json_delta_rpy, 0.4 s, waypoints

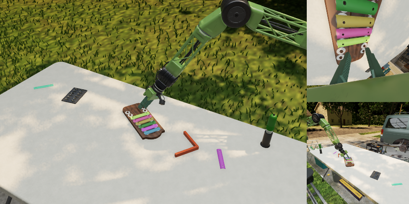R 1133 -101 64, 57 4 -82, 55 73 41, 40. Base. Camera 1088 1297 1123, -1 -81 -59, -100 1 1

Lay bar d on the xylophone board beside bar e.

{"arm": {"position": {"x": -12.2, "y": -12.7, "z": 2.1}, "rotation": {"roll": 2.8, "pitch": 4.8, "yaw": -24.3}}, "base": {"forward": -0.1, "left": 0.0, "turn_left": 0.0}}
